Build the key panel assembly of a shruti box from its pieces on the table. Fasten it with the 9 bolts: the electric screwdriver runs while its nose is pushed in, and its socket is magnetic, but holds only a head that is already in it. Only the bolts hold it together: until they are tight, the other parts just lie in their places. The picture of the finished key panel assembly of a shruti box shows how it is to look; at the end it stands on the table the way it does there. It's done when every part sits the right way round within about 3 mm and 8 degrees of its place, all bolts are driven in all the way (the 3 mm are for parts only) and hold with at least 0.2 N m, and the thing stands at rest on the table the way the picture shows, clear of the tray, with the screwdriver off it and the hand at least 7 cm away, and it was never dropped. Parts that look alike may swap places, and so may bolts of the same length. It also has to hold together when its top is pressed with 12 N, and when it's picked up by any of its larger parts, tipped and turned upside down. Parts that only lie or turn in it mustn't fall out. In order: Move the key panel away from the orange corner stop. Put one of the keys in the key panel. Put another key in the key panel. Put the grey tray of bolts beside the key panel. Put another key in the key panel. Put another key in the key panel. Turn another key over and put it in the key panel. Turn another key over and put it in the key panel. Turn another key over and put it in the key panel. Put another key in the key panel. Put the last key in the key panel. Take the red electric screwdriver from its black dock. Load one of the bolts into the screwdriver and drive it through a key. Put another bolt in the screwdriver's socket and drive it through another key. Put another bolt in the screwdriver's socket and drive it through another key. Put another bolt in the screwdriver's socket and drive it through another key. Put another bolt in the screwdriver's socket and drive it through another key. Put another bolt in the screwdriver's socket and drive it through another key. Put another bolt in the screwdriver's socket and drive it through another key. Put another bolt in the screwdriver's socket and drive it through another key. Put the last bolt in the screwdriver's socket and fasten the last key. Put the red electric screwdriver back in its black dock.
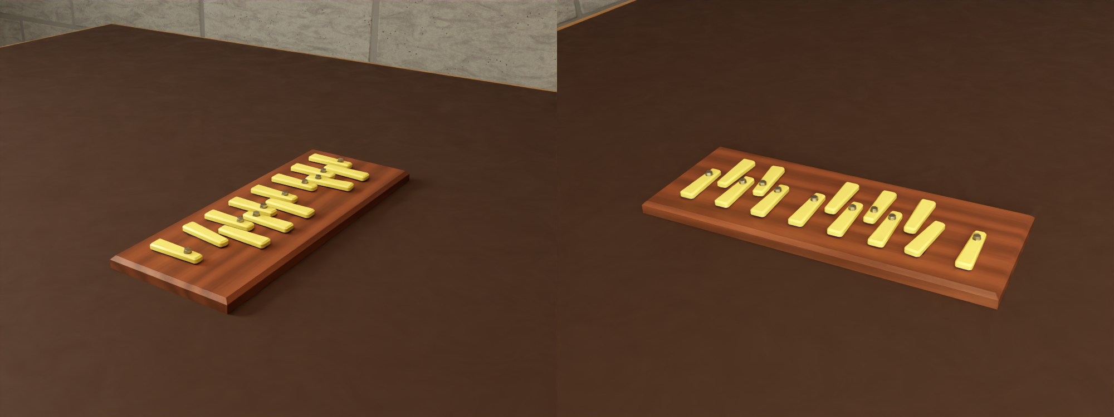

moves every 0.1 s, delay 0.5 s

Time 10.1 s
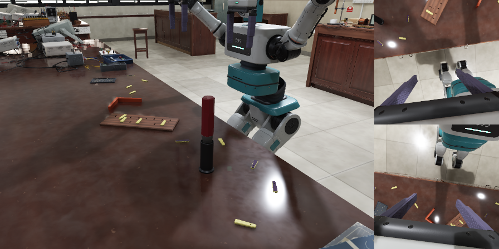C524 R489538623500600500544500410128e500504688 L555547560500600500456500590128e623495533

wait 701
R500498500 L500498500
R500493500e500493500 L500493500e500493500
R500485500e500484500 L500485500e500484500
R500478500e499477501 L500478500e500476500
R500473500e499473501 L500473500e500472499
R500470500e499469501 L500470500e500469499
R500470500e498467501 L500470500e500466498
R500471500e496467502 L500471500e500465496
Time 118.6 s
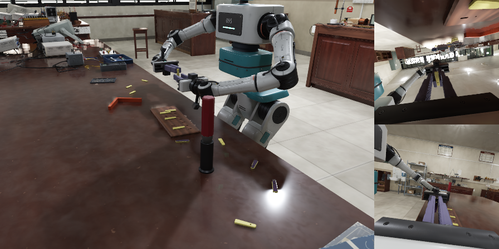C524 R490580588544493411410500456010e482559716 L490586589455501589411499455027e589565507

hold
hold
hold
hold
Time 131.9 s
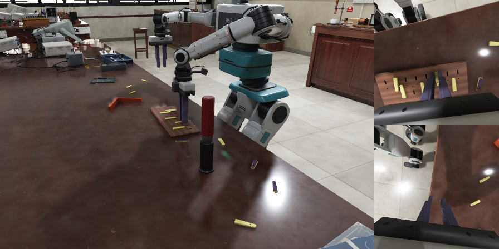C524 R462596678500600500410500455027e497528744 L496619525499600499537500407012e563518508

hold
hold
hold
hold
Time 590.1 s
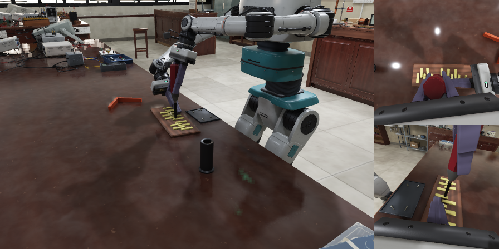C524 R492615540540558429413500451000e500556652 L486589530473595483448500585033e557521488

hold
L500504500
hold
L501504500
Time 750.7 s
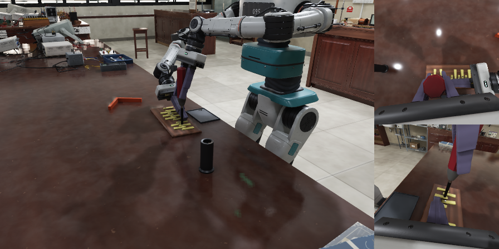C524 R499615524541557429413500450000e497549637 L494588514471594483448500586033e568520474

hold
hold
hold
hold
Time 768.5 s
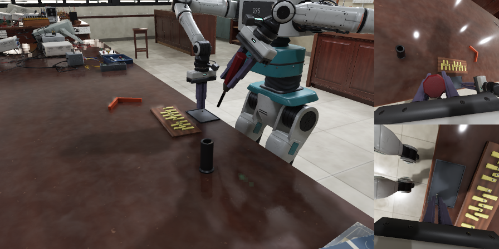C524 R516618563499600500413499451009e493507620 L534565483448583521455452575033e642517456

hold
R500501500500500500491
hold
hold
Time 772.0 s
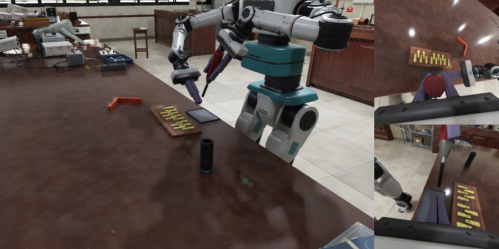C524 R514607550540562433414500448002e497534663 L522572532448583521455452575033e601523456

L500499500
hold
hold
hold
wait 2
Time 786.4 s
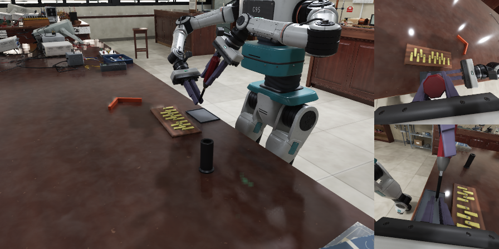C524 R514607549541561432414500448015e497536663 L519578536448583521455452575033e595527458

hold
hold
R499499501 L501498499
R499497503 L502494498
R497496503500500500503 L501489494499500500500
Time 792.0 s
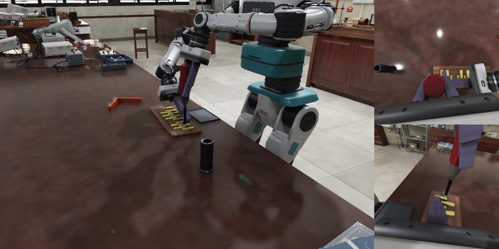C524 R503614516540557429413500451000e497548630 L497584505470594482448500586033e574518469

L500501500
hold
hold
hold
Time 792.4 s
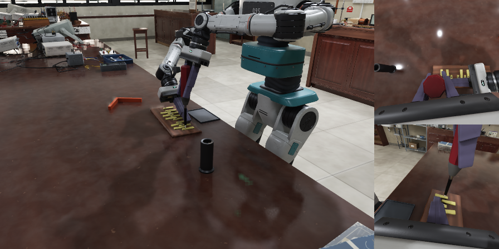C524 R502615516540557429413500451000e497549630 L497585506470594482448500586033e574519469

hold
hold
hold
hold
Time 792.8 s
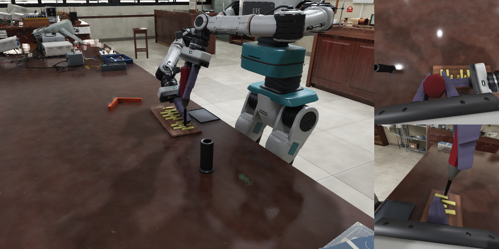C524 R502615516540557429413500451000e498549630 L497586506470594482448500586033e574519469

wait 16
L500500501
L501501501
hold
L500500500
L500501500
L500502500
hold
L500500500
hold
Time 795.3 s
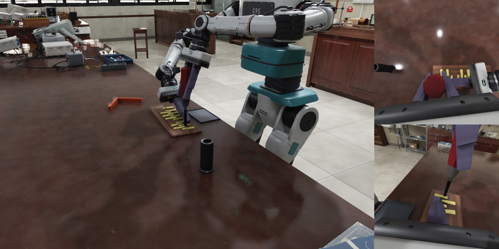C524 R502615516540557429413500451000e498549630 L497586506470594482448500586033e574519469

hold
hold
hold
hold
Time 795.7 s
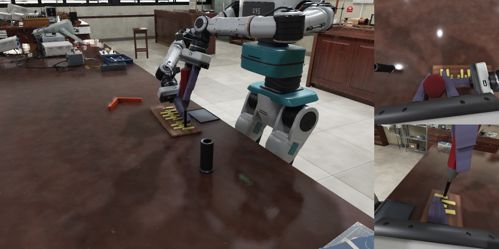C524 R502615516540557429413500451000e498549630 L497587506470594482448500586033e574520469

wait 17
L500501500
L500502500
L500503500
L500505500
hold
L500504500
L500504500
hold
hold
hold
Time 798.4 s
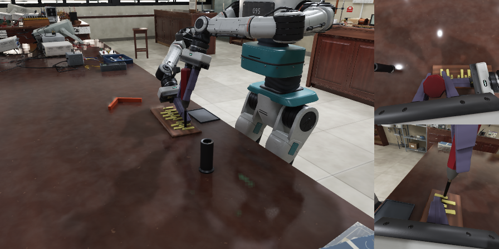C524 R502615516540557429413500451000e498549630 L497588506470594482448500586033e574520469

hold
L500504500
hold
hold
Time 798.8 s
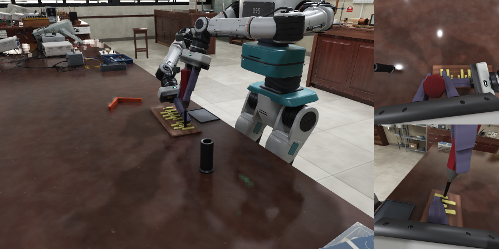C524 R502615516540557429413500451000e498549630 L497588506470594482448500586033e574520469

hold
L499504500
hold
hold
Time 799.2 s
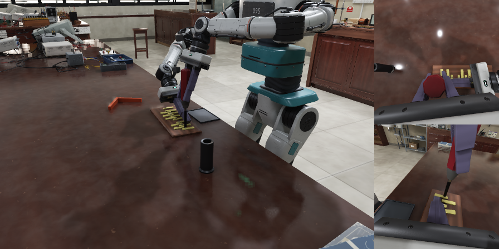C524 R502615516540557429413500451000e498549630 L497588506470594482448500586033e574520469

hold
hold
hold
L500504500
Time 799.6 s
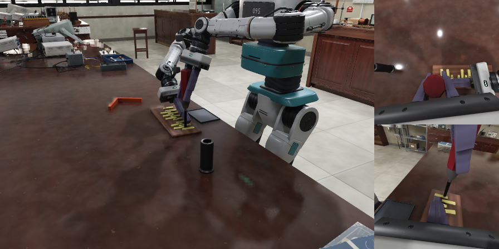C524 R503615516540557429413500451000e498549630 L497588506470594482448500586033e574520469

hold
hold
hold
hold
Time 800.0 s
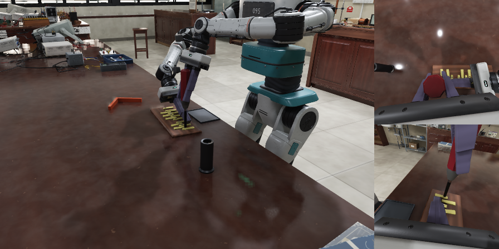C524 R503615516540557429413500451000e498549630 L497588506470594482448500586033e574520470

hold
hold
hold
hold
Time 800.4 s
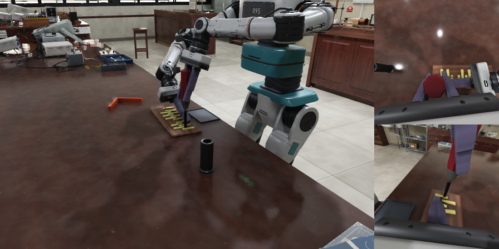C524 R503615516540557429413500451000e498549630 L497588506470594482448500586033e574520469

hold
hold
L499504500
hold
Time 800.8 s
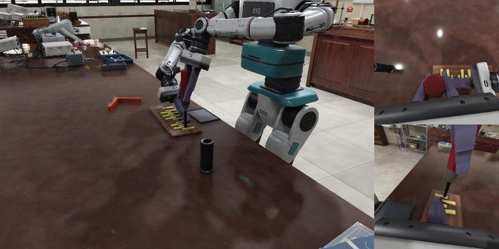C524 R503615516540557429413500451000e498549630 L497588506470594482448500586033e574520469

L500504500
hold
hold
hold
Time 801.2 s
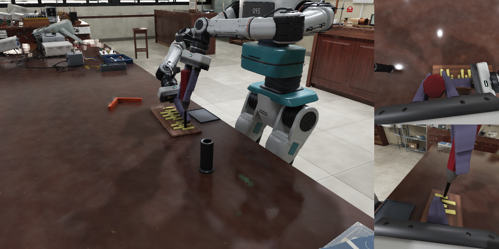C524 R503615516540557429413500451000e498549630 L497589506470594482448500586033e574520469

hold
L500504500
hold
hold
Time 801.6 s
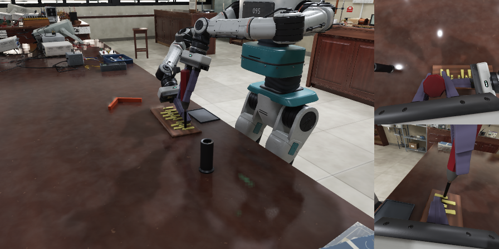C524 R503615516540557429413500451000e498549630 L497589506470594482448500586033e574520469

L500504500
hold
hold
L500504500
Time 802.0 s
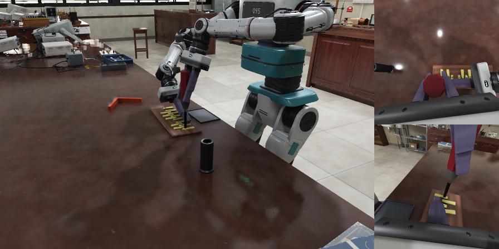C524 R503615516540557429413500451000e498549630 L497589506470594482448500586033e574520469

hold
hold
hold
hold
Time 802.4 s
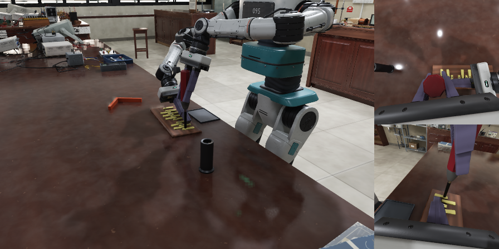C524 R503615516540557429413500451000e498549630 L497589506470594482448500586033e574521469

hold
hold
hold
hold
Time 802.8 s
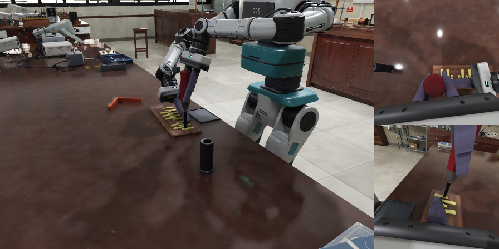C524 R503615516540557429413500451000e498549630 L497589506470594482448500586033e574521469

hold
hold
hold
hold
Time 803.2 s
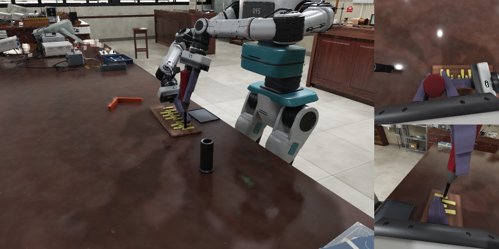C524 R503615516540557429413500451000e498549630 L497589506470594481448500585033e574521469

hold
hold
hold
hold
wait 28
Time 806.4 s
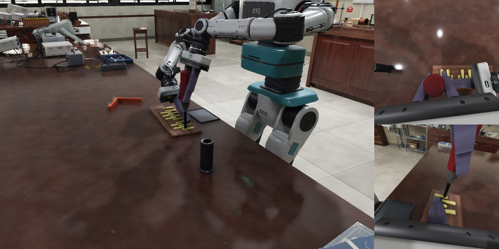C524 R502615516540557429413500451000e498549630 L497589506470594482448500586033e574521469

hold
hold
hold
hold
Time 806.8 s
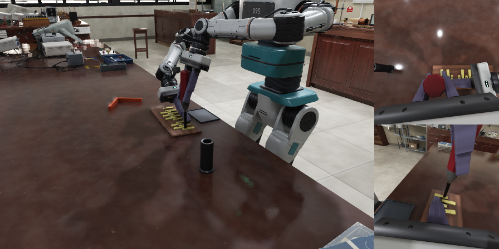C524 R502615516540557429413500451000e498549630 L497589506470594482448500586033e574521469

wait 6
L500501501
L501498500
L501495500
L500492500
L500483500
L499473498
R500499501 L504475487500496500500
R500493500 L508477473500490500500
R499485501 L511479463500486500500
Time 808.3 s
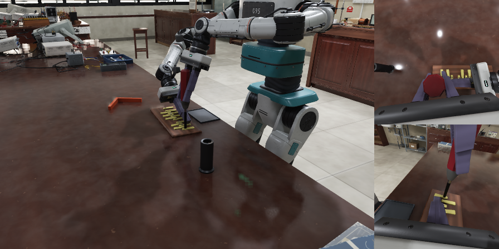C524 R502615516540557429413500451000e498549630 L497588506469593482448500586033e574520469

R498478505500500500514 L512481457500484500500
R493477515502499501511 L512483456500483500500
R488478524503498502523 L512483456500483500500
R483479531504498503500e493475523 L513483457500483500500e515490492
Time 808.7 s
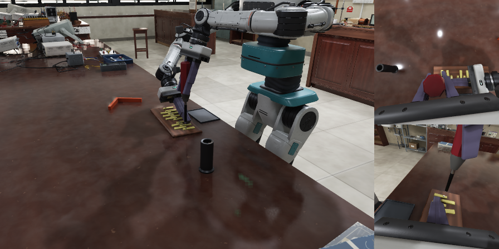C524 R502615516540557429413500451000e498549630 L498580503470594481446500584033e575516468

R481480536505498503534 L513483456500483500500
R480479537505498502500 L513483455499483500500
R480479536505498502517 L513484456500484499500
R480477535504498503500 L511486461500487500500
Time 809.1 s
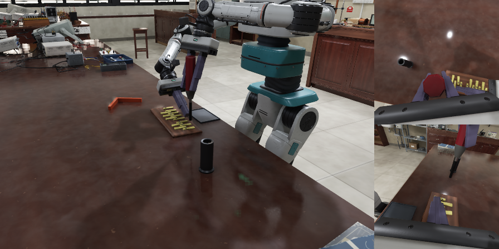C524 R501607519540559430413500450000e495543635 L503572486475594476429499570033e583513463

R481477536505498503512 L509490468499490500500
R480478536505498502500 L509494471499494500500
R479478536505498502511e502481517 L507497473
R479478535505498503500 L507498473
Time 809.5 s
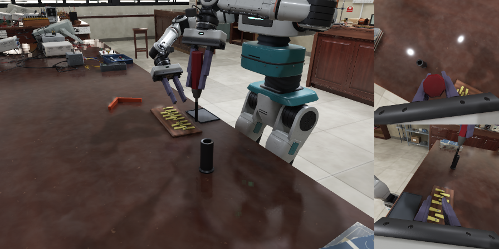C524 R493598534539565435414499448034e492533645 L508565467482594470413499549033e590510460

R480478534505498503509 L508499473
R481480533504498503500 L507499478
R484482530504498502503 L504499484
R489487523504499501500 L502498492
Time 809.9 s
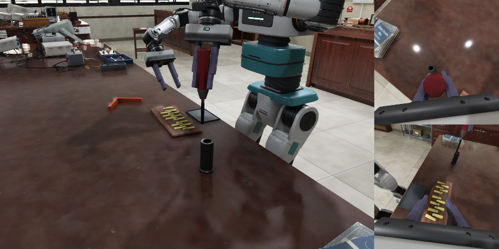C524 R484588549537571440416499446057e493525655 L513561451488594468406500535033e593508459

R492492515
R496496508501500501500
hold
R500500501
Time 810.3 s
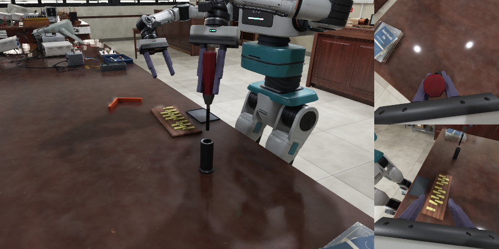C524 R476580563536576445417499444077e494518662 L516561441488594468406500535033e598509457

hold
hold
hold
hold
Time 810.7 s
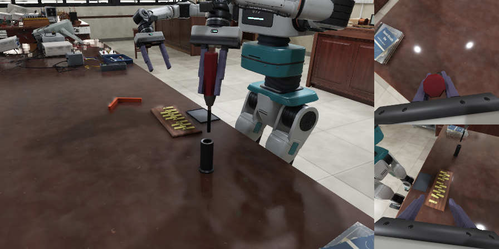C524 R471575572535579449417500444080e495516664 L516561438488594468406500535033e598509457

hold
hold
hold
hold
hold
R500500500
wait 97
L500501500
L499505500
L498511500
L498516501499500500500
L499519501
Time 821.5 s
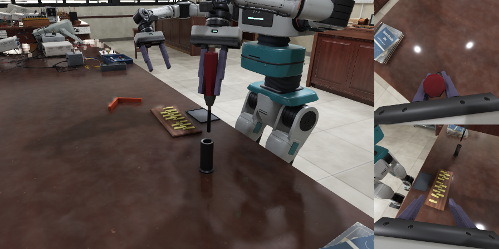C524 R471575572535579449417500444080e495516664 L516561438488594468406500535033e598509457

L500521501
L500523501
L500524500
L500524500
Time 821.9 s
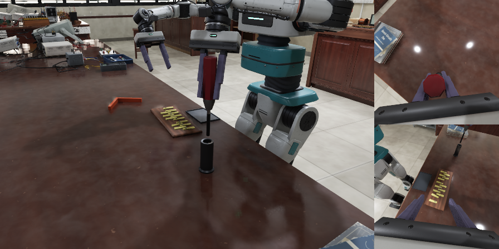C524 R471575572535579449417500444080e495516664 L516565438488594468406500535033e598510457

L500524501
L501521501
L501516501
L501511500
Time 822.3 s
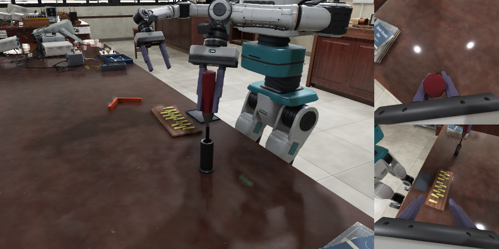C524 R471575572535579449417500444080e495516664 L515575438488594467406500535033e598514457

L501507500
L500504500
L500504501
L500505501
